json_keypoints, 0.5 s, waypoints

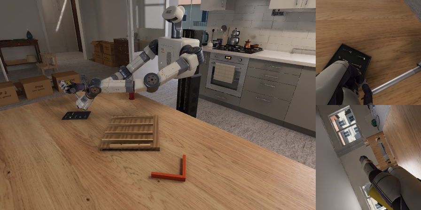R 802 -220 189, 56 35 75, 83 -28 -48, 0, tips 69 94 79, 22 53 91, 5 46 86, -11 42 81, -29 47 76. L 723 -89 42, -25 -71 -66, -91 -6 41, 0, tips 17 -41 106, 19 -54 108, 7 -45 63, -10 -43 56, -22 -42 51. Base. Camera 943 1073 564, -51 -74 -43, -83 56 1
{"right": {"points": [735.6, -262.9, 98.5, 794.1, -217.6, 193.4, 810.7, -223.2, 183.8], "thumb": [68.6, 93.6, 79.0], "index": [21.5, 53.2, 90.8], "middle": [5.1, 45.6, 85.8], "ring": [-11.3, 42.1, 81.2], "little": [-28.8, 46.7, 76.3]}, "left": {"points": [752.2, -3.1, 121.3, 713.6, -89.2, 46.6, 731.8, -87.9, 38.4], "thumb": [17.2, -41.3, 106.3], "index": [18.8, -53.7, 108.0], "middle": [6.7, -44.8, 63.0], "ring": [-10.3, -42.8, 56.1], "little": [-22.2, -42.2, 51.3]}, "base": [0.0, 0.0, 0.000]}

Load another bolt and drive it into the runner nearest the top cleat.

{"right": {"points": [734.9, -259.0, 97.3, 794.1, -215.3, 192.6, 810.7, -221.0, 182.8], "thumb": [65.2, 94.7, 80.8], "index": [22.2, 50.9, 86.1], "middle": [5.1, 44.7, 79.0], "ring": [-11.3, 41.4, 75.4], "little": [-28.8, 46.6, 74.9]}, "left": {"points": [752.6, -11.5, 125.8, 714.0, -97.8, 51.2, 732.2, -96.6, 43.1], "thumb": [19.6, -53.0, 99.9], "index": [21.9, -40.5, 98.5], "middle": [6.6, -44.8, 63.0], "ring": [-10.4, -43.2, 56.3], "little": [-21.7, -42.0, 51.8]}, "base": [0.0, 0.1, 0.000]}
